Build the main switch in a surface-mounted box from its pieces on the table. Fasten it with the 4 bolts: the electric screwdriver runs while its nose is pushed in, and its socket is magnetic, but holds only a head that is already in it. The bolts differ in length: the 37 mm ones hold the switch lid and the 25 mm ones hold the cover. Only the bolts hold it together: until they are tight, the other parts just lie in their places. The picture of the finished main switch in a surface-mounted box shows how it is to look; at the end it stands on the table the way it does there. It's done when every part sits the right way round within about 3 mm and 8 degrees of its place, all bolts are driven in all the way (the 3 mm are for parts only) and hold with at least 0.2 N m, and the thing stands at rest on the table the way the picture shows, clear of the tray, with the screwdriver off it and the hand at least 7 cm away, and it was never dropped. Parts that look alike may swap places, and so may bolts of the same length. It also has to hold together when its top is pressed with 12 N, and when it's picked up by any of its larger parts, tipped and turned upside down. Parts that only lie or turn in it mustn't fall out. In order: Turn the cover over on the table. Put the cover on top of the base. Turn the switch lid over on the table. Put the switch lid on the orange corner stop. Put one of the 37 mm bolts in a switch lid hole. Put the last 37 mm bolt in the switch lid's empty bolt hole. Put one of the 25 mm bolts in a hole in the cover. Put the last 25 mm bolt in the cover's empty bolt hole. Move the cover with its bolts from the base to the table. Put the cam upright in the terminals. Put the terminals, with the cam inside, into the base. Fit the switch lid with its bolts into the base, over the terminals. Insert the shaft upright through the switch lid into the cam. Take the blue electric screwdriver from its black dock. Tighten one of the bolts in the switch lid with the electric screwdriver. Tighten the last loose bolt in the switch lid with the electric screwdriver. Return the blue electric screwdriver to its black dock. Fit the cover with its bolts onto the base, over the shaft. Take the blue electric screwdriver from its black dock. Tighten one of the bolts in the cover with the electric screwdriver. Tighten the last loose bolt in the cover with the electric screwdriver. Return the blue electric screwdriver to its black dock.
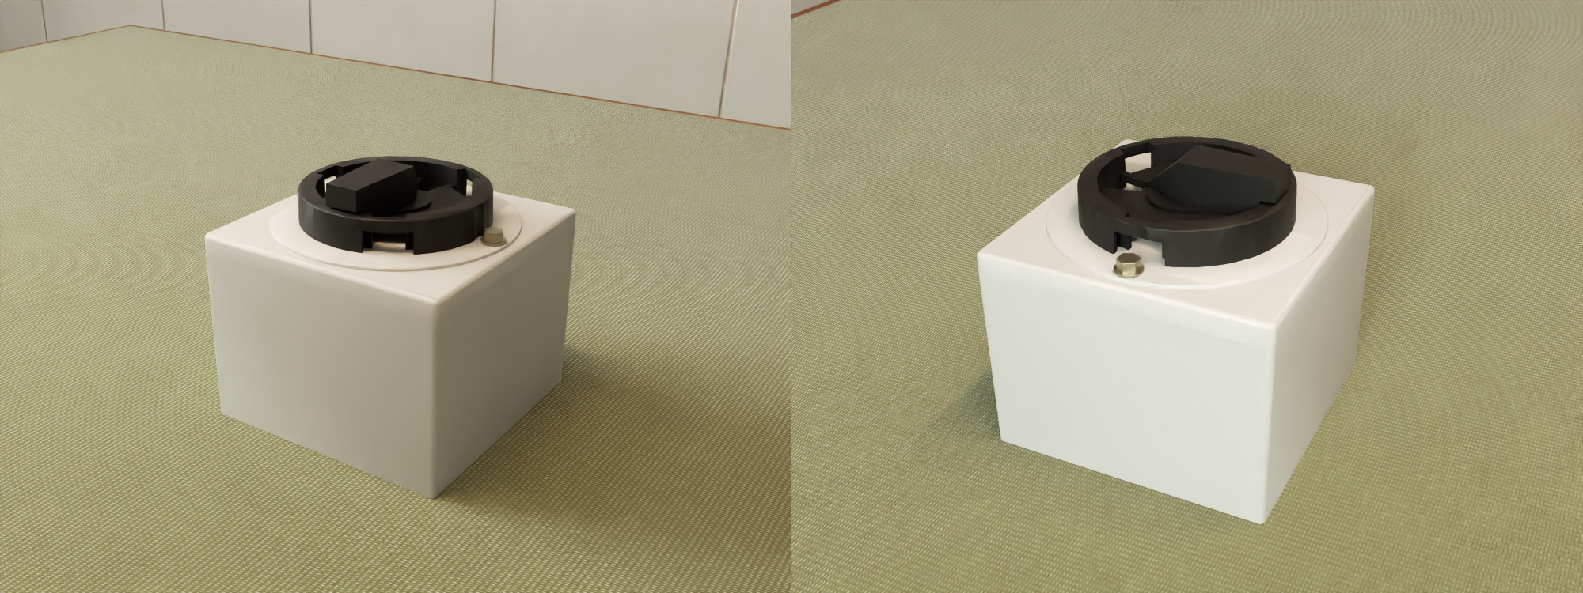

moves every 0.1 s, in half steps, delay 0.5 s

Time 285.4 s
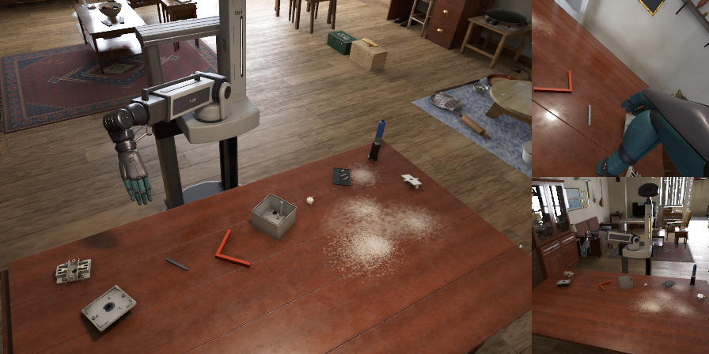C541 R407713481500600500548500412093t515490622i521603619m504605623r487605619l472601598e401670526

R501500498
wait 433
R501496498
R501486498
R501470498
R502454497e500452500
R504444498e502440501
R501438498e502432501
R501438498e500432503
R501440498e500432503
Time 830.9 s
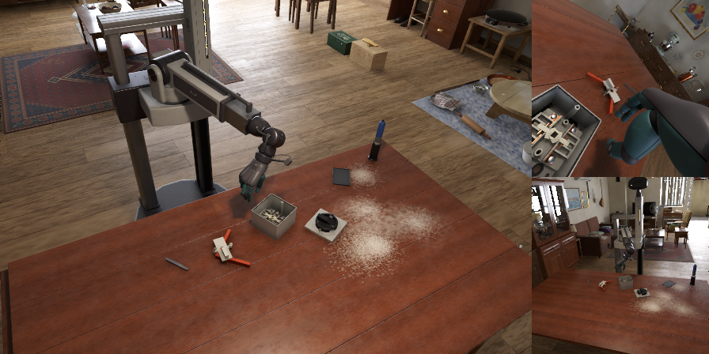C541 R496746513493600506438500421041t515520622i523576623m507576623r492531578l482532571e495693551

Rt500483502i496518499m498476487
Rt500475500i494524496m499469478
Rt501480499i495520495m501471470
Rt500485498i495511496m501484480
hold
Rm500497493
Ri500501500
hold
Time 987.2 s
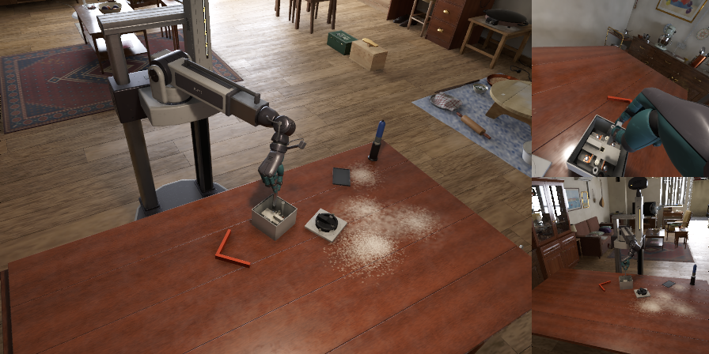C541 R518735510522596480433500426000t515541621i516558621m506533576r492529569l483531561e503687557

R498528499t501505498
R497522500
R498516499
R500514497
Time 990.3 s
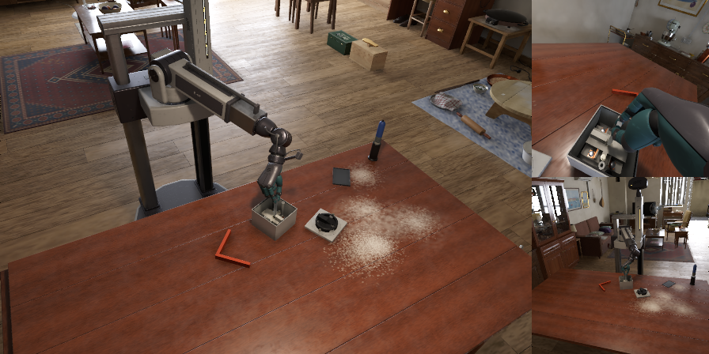C541 R518749510526594477434500425000t515540621i516558621m506533576r492529569l483531561e501698558

R500504497500496500500i501495499
R500506497500494500500
R498506499500502500500
R498506499500510500500t500506499
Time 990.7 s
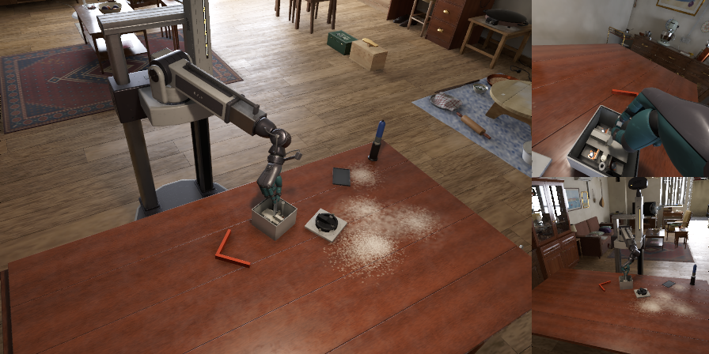C541 R518749510526593476433500425000t515540621i516558621m506533576r492529569l483531561e500699559

hold
R500506497502498501500
hold
R500506497500498500500t501507497
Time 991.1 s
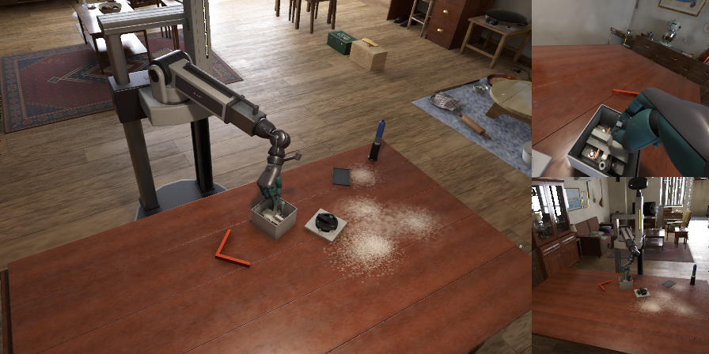C541 R518750510527593476435500424000t515540622i517558621m506533576r492529569l483531561e500700559

R498502499
hold
hold
hold
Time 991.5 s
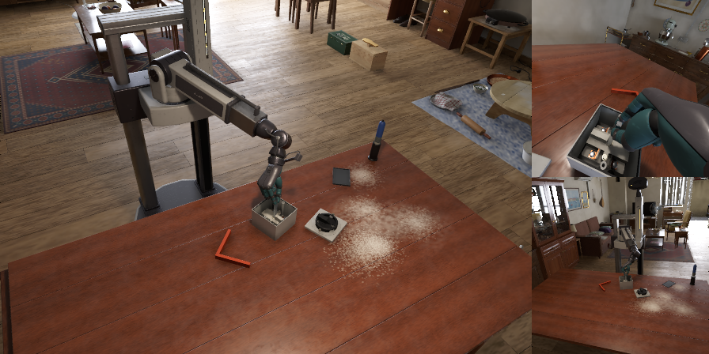C541 R518751510526594476433499426000t515540622i517557621m506533576r492529569l483531561e501701559

hold
hold
hold
hold
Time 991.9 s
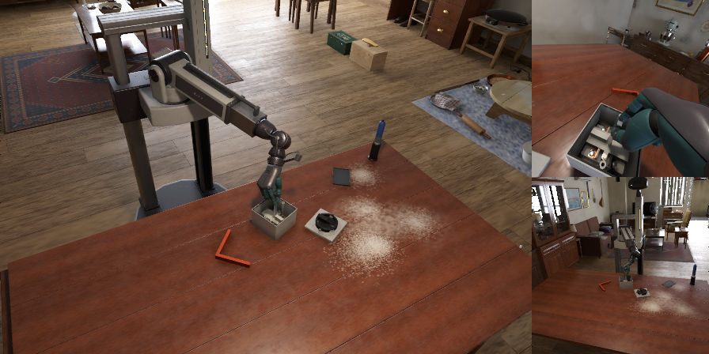C541 R518751510526593476433499426000t515540622i517557621m506533576r492529569l483531561e501701559

hold
R500504497
R500506497
R500508497502500501500
R500500497500500500500
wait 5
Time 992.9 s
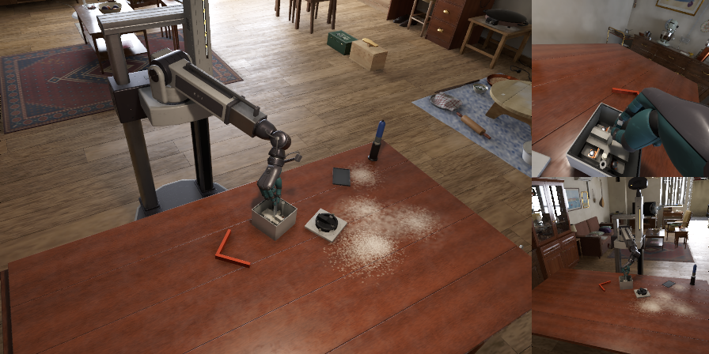C541 R518752510526594476433499426000t516540622i517557621m506533576r492529569l483531561e501702559

hold
hold
hold
hold
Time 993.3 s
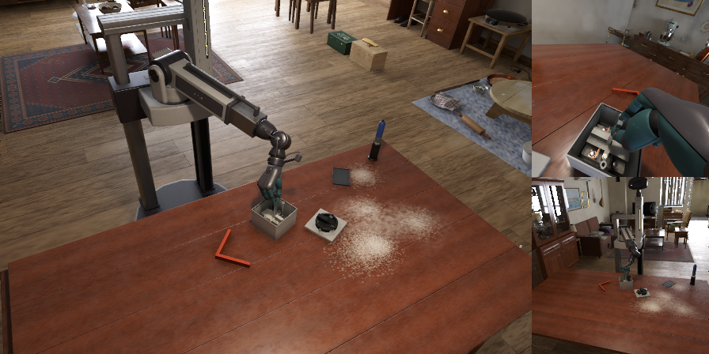C541 R518752510526593475433499426000t516540622i517557621m506533576r492529569l483531561e501701559

Ri500496499
hold
hold
hold
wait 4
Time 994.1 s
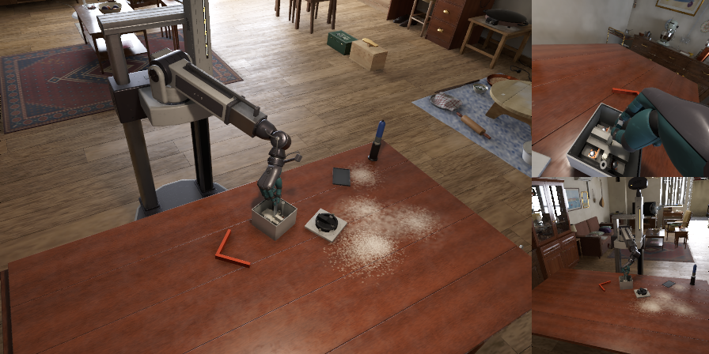C541 R518752510526593475433499426000t516540622i516557621m506533576r492529569l483531561e501701559

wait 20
Rt500507498
hold
hold
hold
hold
hold
hold
hold
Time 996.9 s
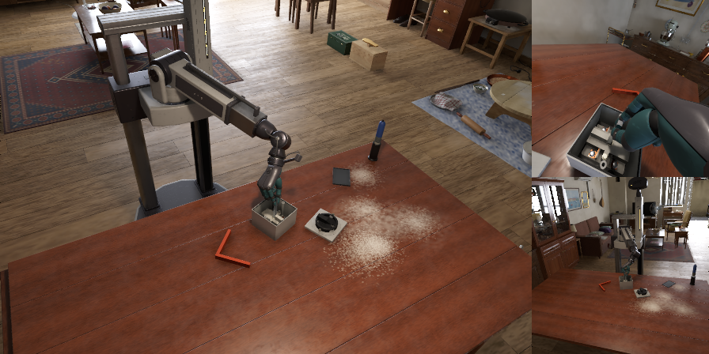C541 R518752510526593475433499426000t515540622i516557621m506533576r492529569l483531561e501701559

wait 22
Rt501508497
hold
hold
hold
hold
hold
hold
hold
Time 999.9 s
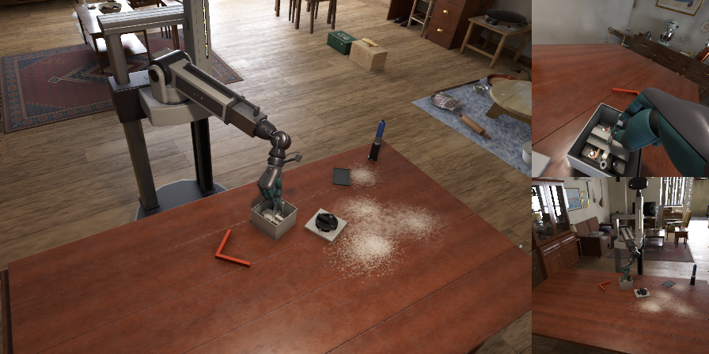C541 R518752510526593475433499426000t515540622i516558621m506533576r492529569l483531561e501701559

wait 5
Ri501497499
hold
hold
R497498498502500501500i500496499
R497496498
R500496497
R500496497
R498498499503500500500
R497498498504502501500
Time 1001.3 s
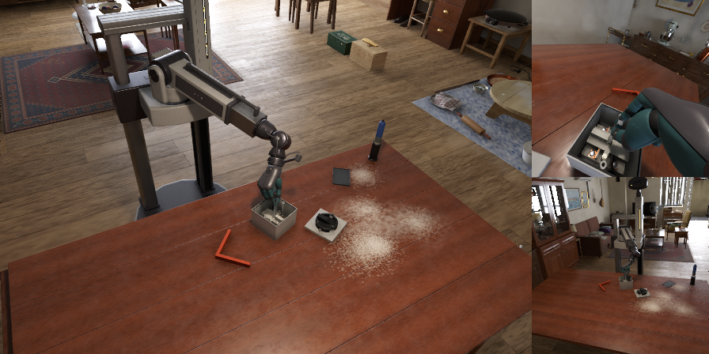C541 R518752510526593476433499426000t515541622i517558622m506533576r492529569l483531561e501701559

R497500498504504501500
R498500496507506500500
hold
hold
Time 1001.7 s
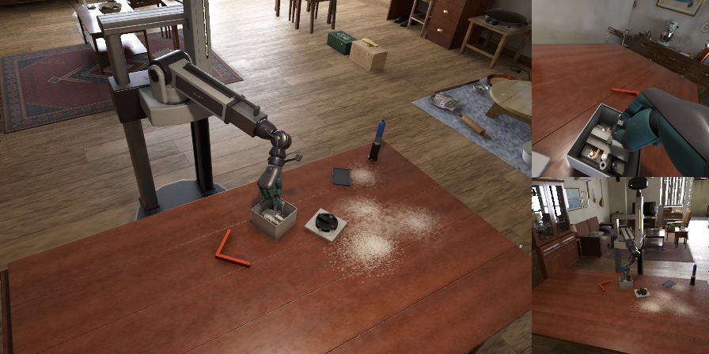C541 R518751510526594476433499426000t515541622i516558621m506533576r492529569l483531561e501700559

hold
hold
hold
hold
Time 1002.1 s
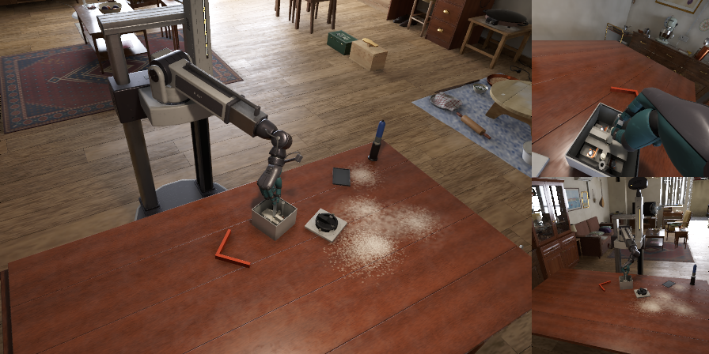C541 R518751510525595479431502428000t515541622i516558621m506533576r492529569l483531561e502700557

hold
hold
hold
hold
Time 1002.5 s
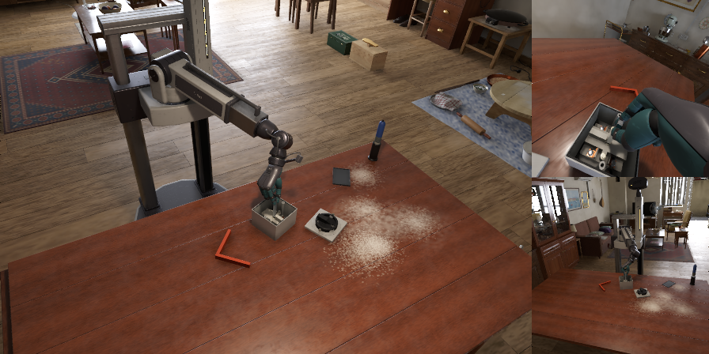C541 R518751510524595479431502428000t515541622i516558621m506533576r492529569l483531561e502699557

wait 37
Rt500507497
hold
hold
hold
hold
R498502499499502502500
R498502499499504502500
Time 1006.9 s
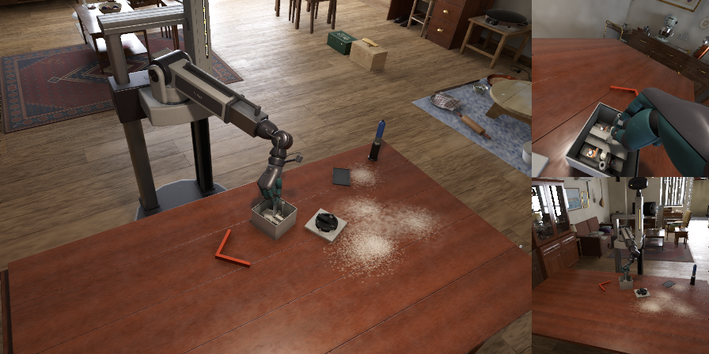C541 R518751510525595479431502428000t515541622i516558621m506533576r492529569l483531561e502699557

R500504497
R500504497500500500500
R498504499500496500500
hold
R498504499500504500500
